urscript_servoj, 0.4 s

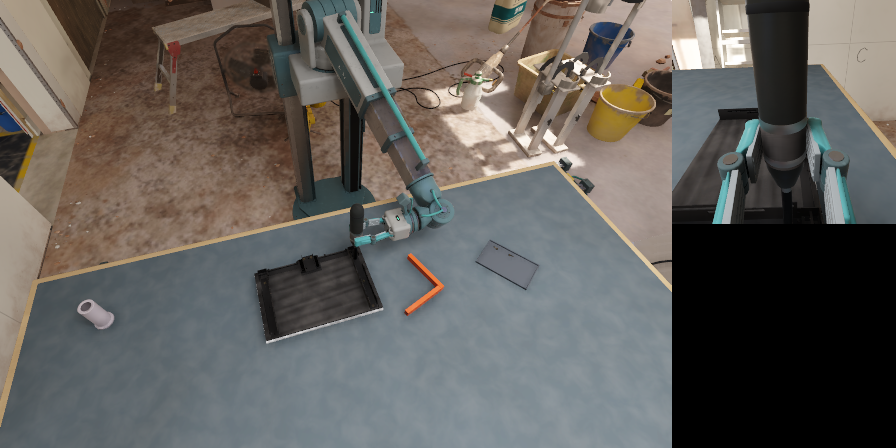R joints -13 65 106 106 -85 -101 -65, 648 -96 139, 1 -100 0, -100 -1 0, 34. Torso joints 690. Base. Camera 1177 -277 909, -59 14 -79, 27 96 -3
servoj([-0.2199, 1.1377, 0.106, 0.106, -1.4818, -1.7629, -1.1287])
rq_move(165)
set_torso([0.690])
set_base([0.000, 0.000, 0.0000])

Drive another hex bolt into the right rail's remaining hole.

servoj([-0.2191, 1.1364, 0.107, 0.107, -1.4775, -1.7600, -1.1270])
rq_move(255)
